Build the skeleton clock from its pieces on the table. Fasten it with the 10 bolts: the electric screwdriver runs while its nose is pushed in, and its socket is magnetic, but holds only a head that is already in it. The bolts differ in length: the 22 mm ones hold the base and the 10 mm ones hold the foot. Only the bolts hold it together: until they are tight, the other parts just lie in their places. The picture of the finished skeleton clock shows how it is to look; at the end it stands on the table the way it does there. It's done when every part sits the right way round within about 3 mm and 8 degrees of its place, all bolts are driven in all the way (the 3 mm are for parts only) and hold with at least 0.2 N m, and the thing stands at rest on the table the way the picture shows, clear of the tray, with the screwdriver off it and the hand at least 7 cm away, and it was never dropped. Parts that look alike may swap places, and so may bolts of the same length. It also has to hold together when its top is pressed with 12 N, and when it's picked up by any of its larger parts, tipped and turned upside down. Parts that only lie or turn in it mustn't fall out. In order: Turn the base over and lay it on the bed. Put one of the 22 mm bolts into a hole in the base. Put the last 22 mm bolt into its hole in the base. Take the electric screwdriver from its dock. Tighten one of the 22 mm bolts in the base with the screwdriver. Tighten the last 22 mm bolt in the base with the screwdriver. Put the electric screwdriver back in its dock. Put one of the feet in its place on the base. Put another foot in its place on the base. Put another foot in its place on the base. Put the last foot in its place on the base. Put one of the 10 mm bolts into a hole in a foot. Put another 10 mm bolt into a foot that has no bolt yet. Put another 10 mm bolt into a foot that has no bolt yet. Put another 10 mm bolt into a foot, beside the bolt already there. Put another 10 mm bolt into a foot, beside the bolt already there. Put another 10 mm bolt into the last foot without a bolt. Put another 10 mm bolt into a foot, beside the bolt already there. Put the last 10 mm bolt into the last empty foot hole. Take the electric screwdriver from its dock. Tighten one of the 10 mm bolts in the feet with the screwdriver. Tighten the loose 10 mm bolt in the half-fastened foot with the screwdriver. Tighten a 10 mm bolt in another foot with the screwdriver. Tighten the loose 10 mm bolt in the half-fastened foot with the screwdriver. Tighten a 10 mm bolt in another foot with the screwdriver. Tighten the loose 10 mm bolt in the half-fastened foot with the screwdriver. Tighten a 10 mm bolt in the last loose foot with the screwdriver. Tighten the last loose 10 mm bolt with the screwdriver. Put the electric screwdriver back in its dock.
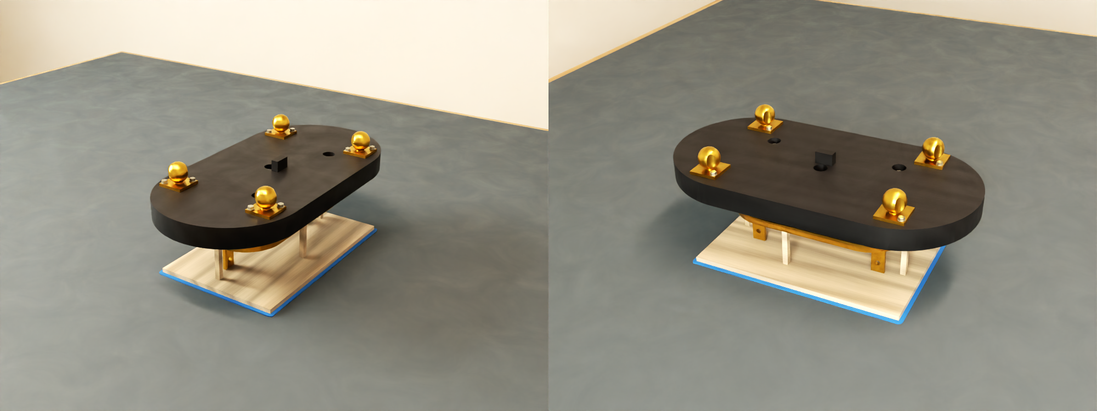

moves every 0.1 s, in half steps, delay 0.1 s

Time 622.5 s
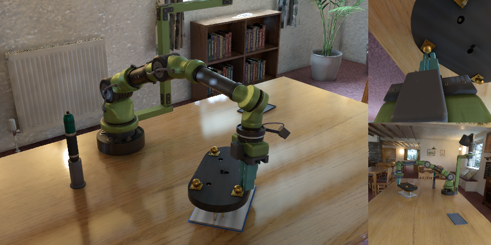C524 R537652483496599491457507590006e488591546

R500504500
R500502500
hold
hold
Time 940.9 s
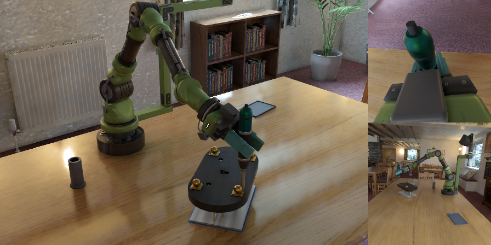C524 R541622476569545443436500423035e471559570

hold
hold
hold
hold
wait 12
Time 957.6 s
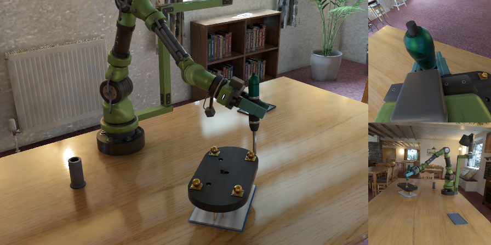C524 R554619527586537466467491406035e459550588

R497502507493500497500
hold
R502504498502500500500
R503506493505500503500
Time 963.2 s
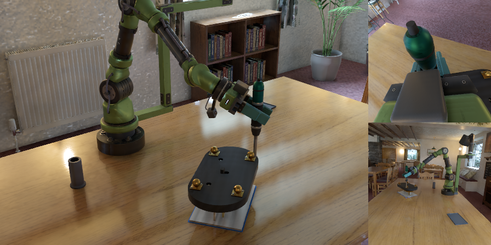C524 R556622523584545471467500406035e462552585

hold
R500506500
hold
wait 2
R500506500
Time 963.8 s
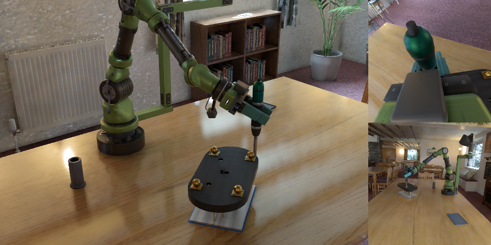C524 R556622523584545471467500406035e462552585

hold
R502506500500502500500
hold
R500506500
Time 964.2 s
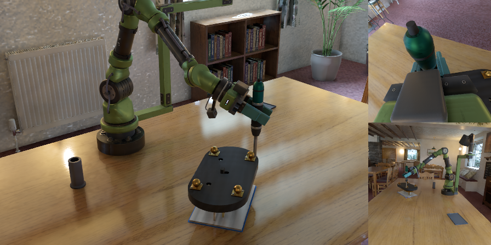C524 R556622523584545470467500406035e462552585

hold
hold
R500508500
hold
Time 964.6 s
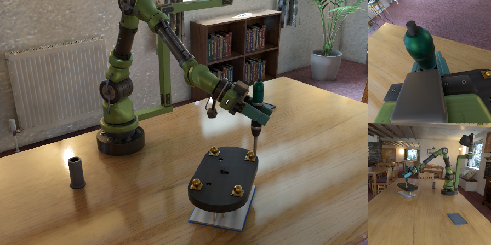C524 R556622523584545470467500406035e462552585

hold
hold
hold
hold
hold
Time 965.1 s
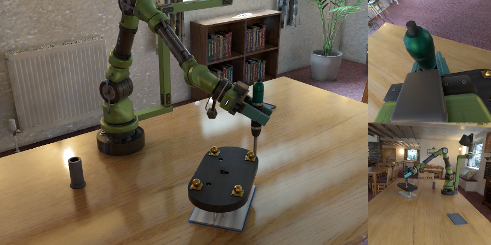C524 R556622523584545470467500406035e462552585

hold
hold
hold
hold
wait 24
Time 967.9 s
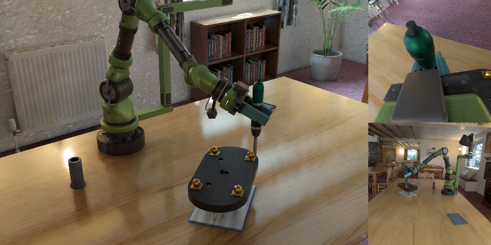C524 R556622523584545470467500406035e462552585

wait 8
R500504500
R500502500
R500498500
R500492500
R498480498
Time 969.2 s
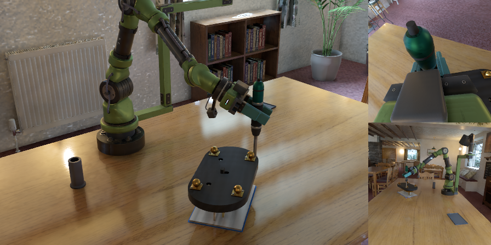C524 R556621523584545470467500406035e462552585

R493466497
R487464494
R482472489
R480480490
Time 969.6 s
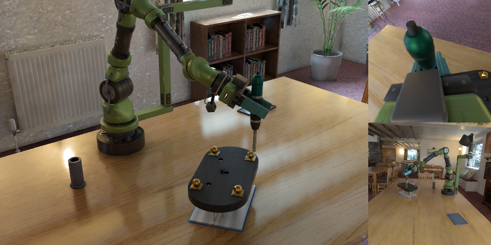C524 R555616522584545470467501406035e459551586

R480490490
R482504491
R486516492
R491520496
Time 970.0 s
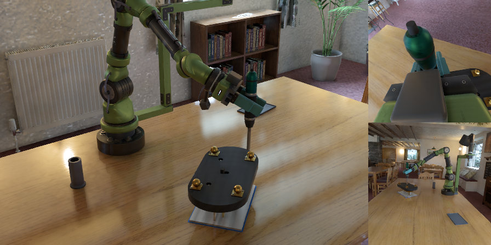C524 R550614520584545470467500406035e456550587

R496516499
R500510500
R500506500
R500504500
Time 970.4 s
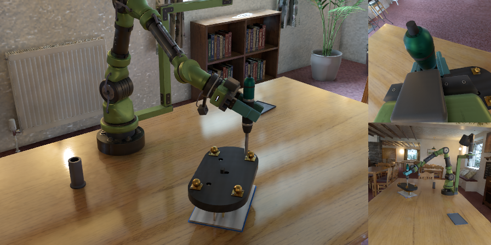C524 R549618519584545470467500406035e458550586

hold
hold
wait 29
R500498502
R499500504498500498500
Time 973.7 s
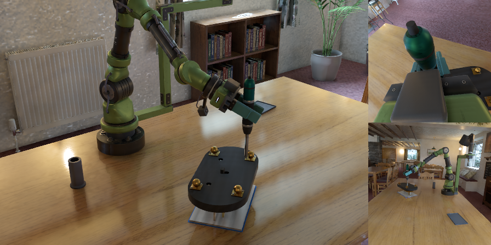C524 R549619519584545470467500406035e458551586

R497500507496500499500
R495500507495500497500
R496498509493498495500
R496498511493498495500
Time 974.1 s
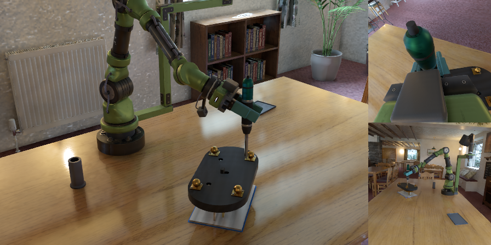C524 R549619521585542469467498406035e457550586

R496498511493500497500
R498500511493500497500
R498500509493500495500
R496500509493500495500
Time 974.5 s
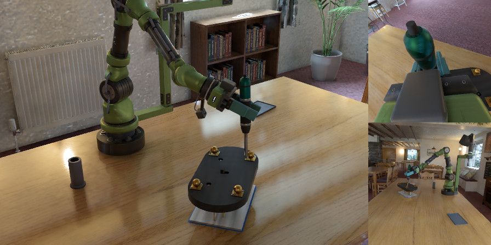C524 R548619523586538467467493406035e456550587

R498500509495500497500
R499502506498500498500
R500504502
R504504497504500501500
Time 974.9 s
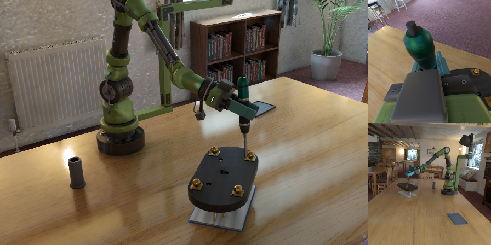C524 R547619524587536466467490406035e456550588

R505504493507500503500
R508506490511498504500
R508506488511500504500
R507506493507500503500
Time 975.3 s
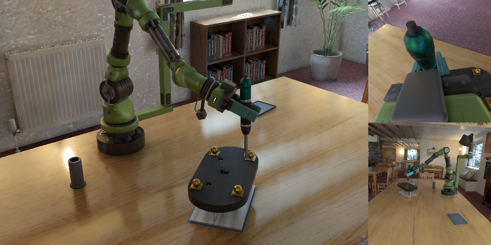C524 R549620522586540468468494406035e457550587

hold
R500506500
R500506500
R500508500
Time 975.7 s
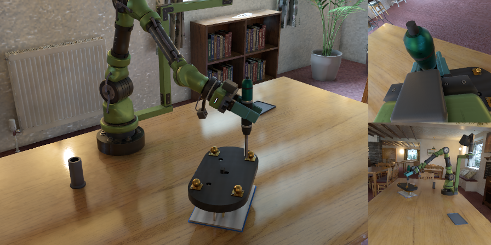C524 R549620522585542469468495406035e458550586

hold
R500508500
R502510500
R502510500
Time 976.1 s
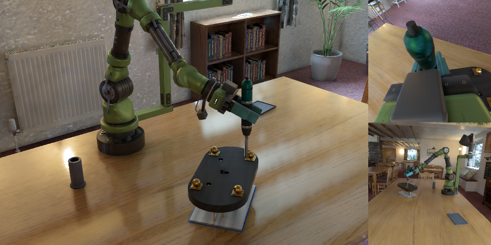C524 R549620522585541469468496406035e458550586

R500510500
hold
hold
hold
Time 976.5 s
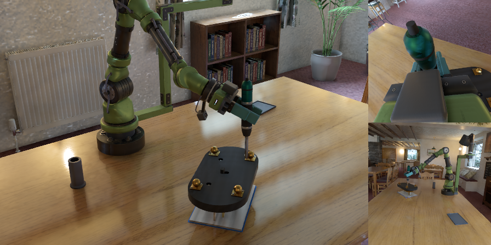C524 R549621522586541469468495406035e458551586

hold
hold
hold
hold
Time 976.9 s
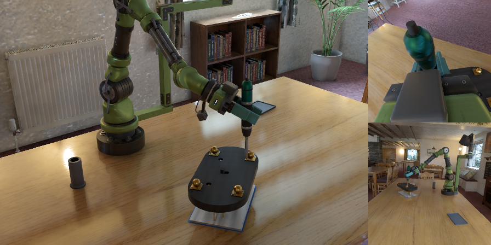C524 R549621522586541469468495406035e458551586

hold
hold
hold
hold
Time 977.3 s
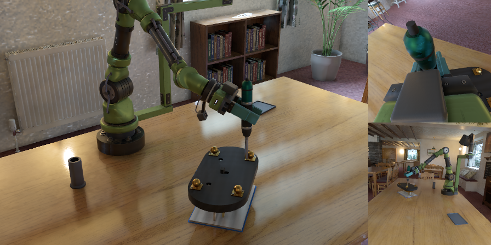C524 R549621522586541469468495406035e458551586

hold
R502508500504500501500
R502510498
R502510500504500501500
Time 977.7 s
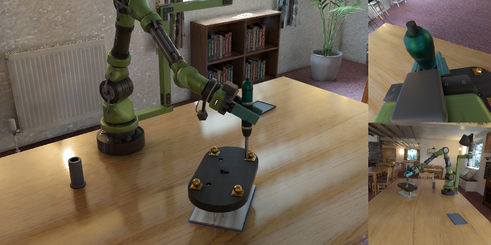C524 R549621521585542469468496405035e458551586

R502508500
R502510500
R502508498504500501500
R502508498
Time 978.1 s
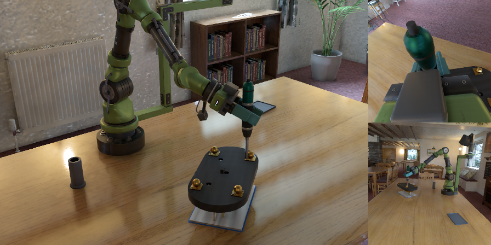C524 R549621521585543469468497405035e459551585

R502510500504500501500
R500508498
R500508498
R500510498504500499500
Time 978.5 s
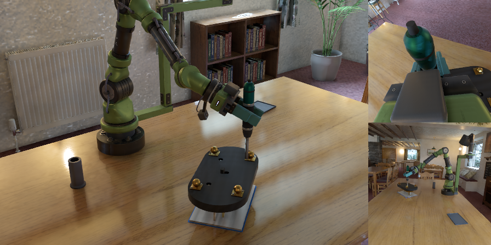C524 R550621520585544470468499405035e459551585

R502510498504500501500
R502508498
hold
hold
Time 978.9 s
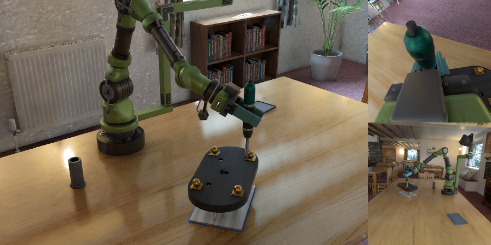C524 R550622520584545471468500405035e460551584

hold
R500508500
hold
hold
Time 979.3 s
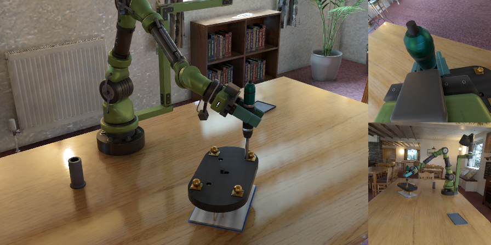C524 R550622520584545471468500405035e460551584

hold
hold
hold
hold
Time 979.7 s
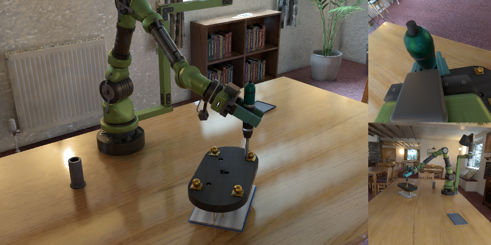C524 R550622520585545471468500405035e460551584

R500508498
hold
hold
hold
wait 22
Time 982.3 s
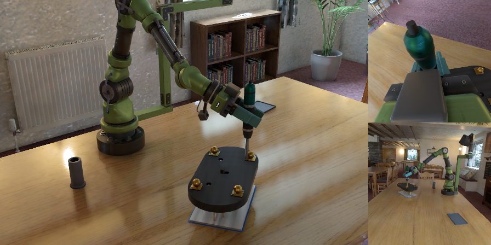C524 R550622520584545471468500405035e460551584

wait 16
R500504500
R500500500
R498494500
R494488501
R483480509
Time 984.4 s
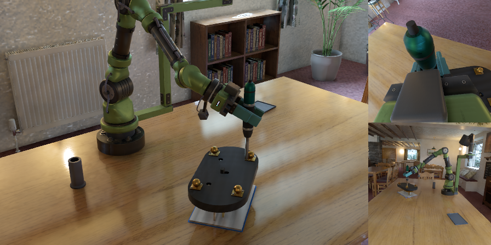C524 R550621520585545471468500405035e459551584

R469474520
R455476531
R442480540
R441488542
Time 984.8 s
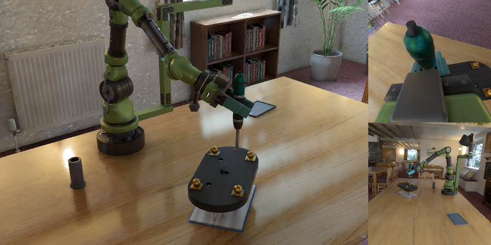C524 R542616525584545471467500405035e452549589

R445496541
R455504531
R467510521
R483512509
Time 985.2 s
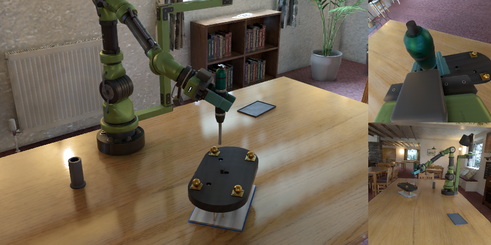C524 R531616533584545471467500405035e439548597

R494514503
R498512500
R500508500
hold
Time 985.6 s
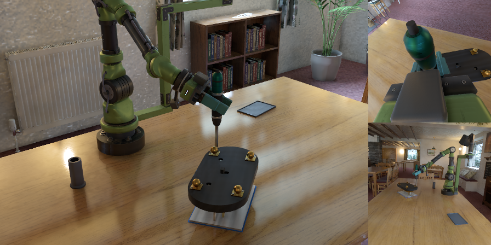C524 R529619534584545471468500405035e439548598

R500500500
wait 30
R502500500
R502504500
R502506500
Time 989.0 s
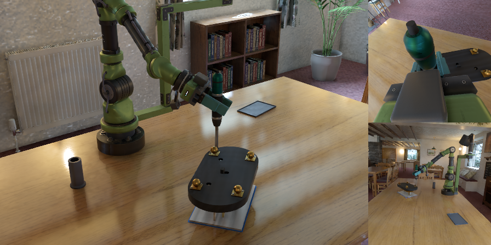C524 R529619533584545471468500405035e439548597

hold
R500502498
R501502496
hold
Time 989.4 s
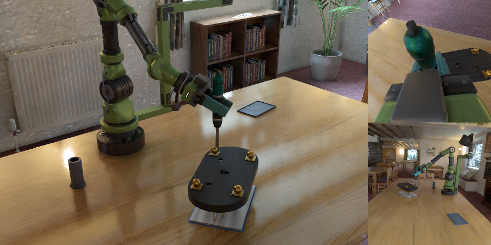C524 R530620533584545471468500405035e440548597

R502500498
hold
hold
R498496500
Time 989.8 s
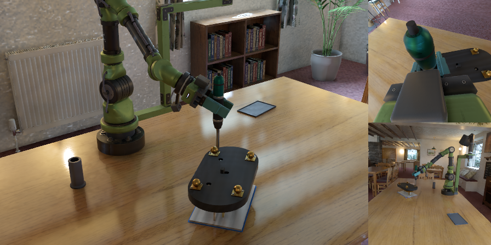C524 R530620533584545471468500405035e441548596

R498494502
R498494502
R500494502
R500496502
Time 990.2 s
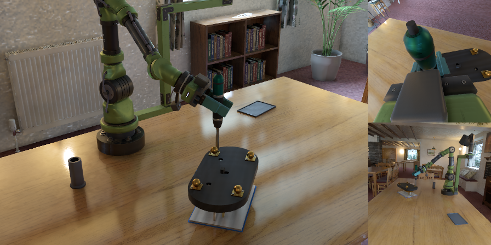C524 R530620533584545471468500405035e440548597

hold
hold
hold
hold
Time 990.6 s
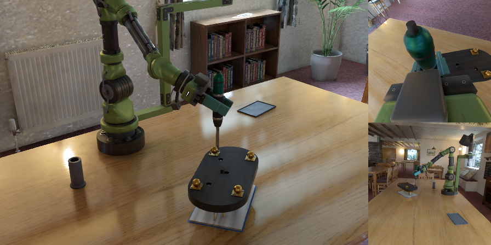C524 R530619533584545471468500405035e440548597

hold
hold
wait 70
R500498498
R501496496
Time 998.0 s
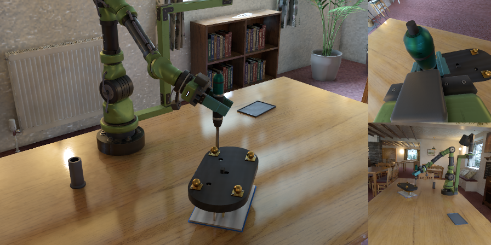C524 R530619533584545471468500405035e440548597

R503496493
R505498493
R507500493500500502500
R509500494501500504500
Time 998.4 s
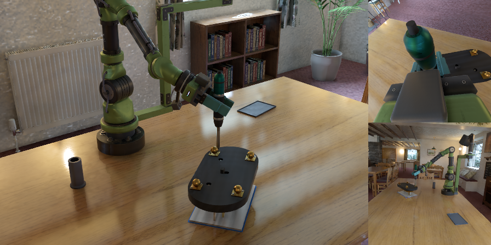C524 R531619532584545471468500405035e441548596

R509502496503500507500
R509504496503500507500
R509502496503500507500
R507502497503500507500
